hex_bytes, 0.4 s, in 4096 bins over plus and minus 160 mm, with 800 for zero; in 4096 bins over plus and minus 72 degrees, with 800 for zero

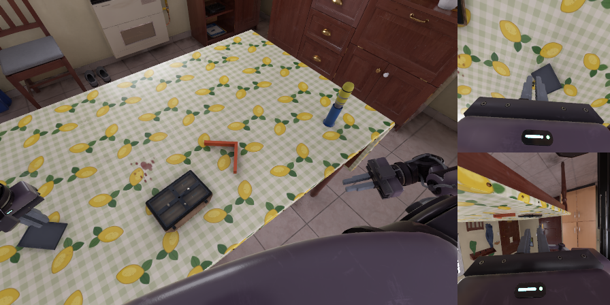R 365 605 300, -94 34 -8, 8 0 -100, 13. L -488 567 180, 2 100 1, -65 2 -76, 6. Base. Head -20 55. Camera 698, 0 82 57, 100 0 0

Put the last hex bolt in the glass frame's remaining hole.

800800800800800800E1B8BF636522898851BD7F3C800800800800800
